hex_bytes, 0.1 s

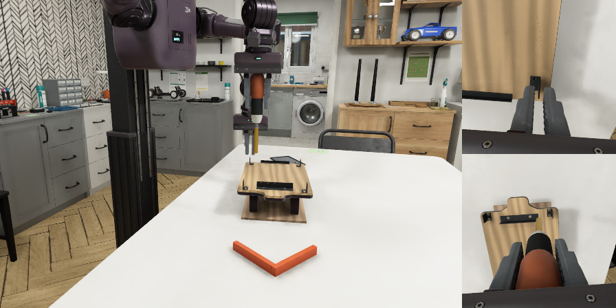R 65 82 825, 0 100 -1, -99 0 11, 35. L 66 263 1077, 0 100 0, -99 0 13, 10. Base. Camera 395, 0 25 97, 100 -1 0

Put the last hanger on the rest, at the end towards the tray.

800800800800800800FEE7F57FF79F800800800E92800800800
